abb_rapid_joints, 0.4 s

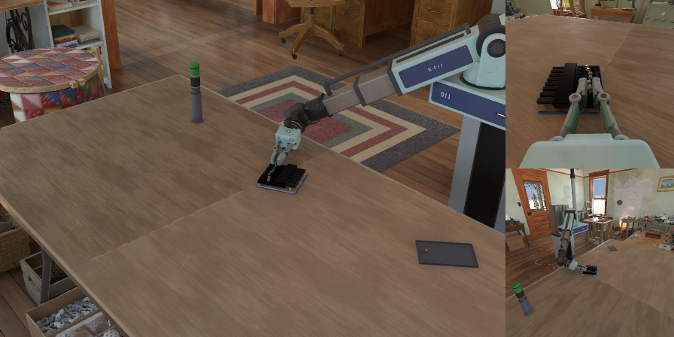R joints 54 62 98 98 82 -76 61, 583 -367 49, 87 44 -23, 46 -89 4, 8. Torso joints 685. Base. Camera 1782 924 1040, -56 -66 -50, -76 65 -1
MoveAbsJ [54.3,61.5,98.3,98.3,82.3,-76.4,61.2], vmax, fine, tool0;
g_MoveTo 8.4;
Set_torso [685.0];
Set_base [0.0,0.0,0.0];

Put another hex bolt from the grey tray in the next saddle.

MoveAbsJ [54.3,61.3,99.5,99.5,82.3,-76.6,61.6], vmax, fine, tool0;
g_MoveTo 7.0;
